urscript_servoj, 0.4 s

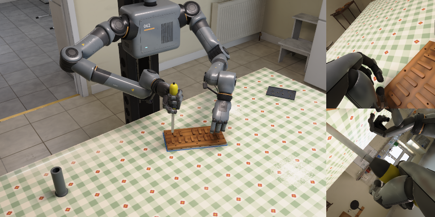R joints 41 77 -68 120 -33 -52 23, 628 -236 232, 84 -54 -4, 54 84 -5, 0, tips 38 57 105, 24 36 71, 6 36 70, -12 32 64. L joints 52 14 -40 73 46 -69 10, 659 -46 74, -14 -5 -99, -77 63 8, 1, tips 17 -34 107, 25 -59 109, 6 -44 75, -13 -40 67. Torso joints 597. Base. Camera 1553 -823 950, -72 43 -55, 52 86 -2
servoj([0.7238, 1.3449, -1.1919, 2.0870, -0.5794, -0.9097, 0.4063]) # right
rq_move(255) # right
set_thumb([0.038, 0.057, 0.105]) # right
set_index([0.024, 0.036, 0.071]) # right
set_middle([0.006, 0.036, 0.070]) # right
set_ring([-0.012, 0.032, 0.064]) # right
servoj([0.9002, 0.2484, -0.6940, 1.2687, 0.8021, -1.2028, 0.1803]) # left
rq_move(252) # left
set_thumb([0.017, -0.034, 0.107]) # left
set_index([0.025, -0.059, 0.109]) # left
set_middle([0.006, -0.044, 0.075]) # left
set_ring([-0.013, -0.040, 0.067]) # left
set_torso([0.597])
set_base([0.000, 0.000, 0.0000])

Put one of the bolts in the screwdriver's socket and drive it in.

servoj([0.6919, 1.3147, -1.2005, 2.0515, -0.6315, -0.9072, 0.4345]) # right
set_thumb([0.037, 0.062, 0.103]) # right
set_index([0.025, 0.044, 0.057]) # right
set_middle([0.006, 0.045, 0.056]) # right
set_ring([-0.013, 0.043, 0.053]) # right
servoj([0.8961, 0.2303, -0.7591, 1.2800, 0.7084, -1.1034, 0.1323]) # left
set_base([0.000, 0.000, 0.0001])
